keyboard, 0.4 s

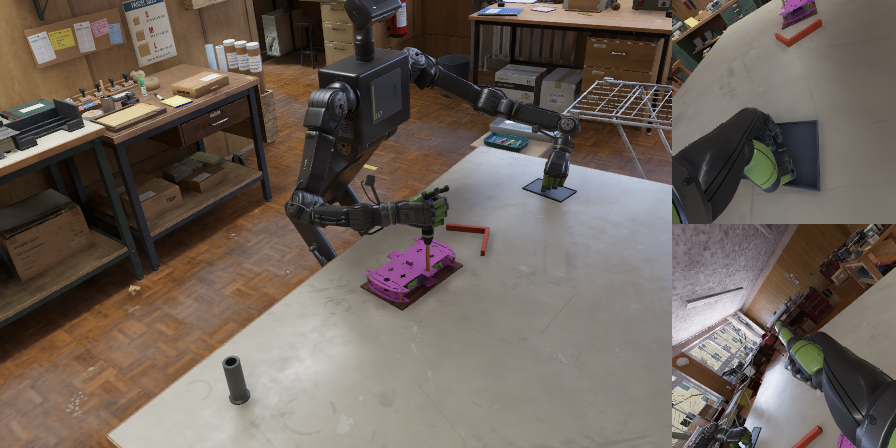R 215 744 1325, 82 -2 58, 57 -8 -82, 0, tips 66 95 80, 22 41 73, 5 40 73, -12 38 72, -28 41 73. L 622 1001 1773, -19 98 8, 39 0 92, 7, tips 18 -31 106, 18 -63 108, 6 -44 72, -10 -41 64, -22 -39 58. Base. Camera 1759, -5 52 85, 100 9 0

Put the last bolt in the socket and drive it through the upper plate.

L> r6 w1 x5 thumb -1 1 0 index -1 -1 1 middle 0 0 1 ring 0 -1 0 little 0 0 1
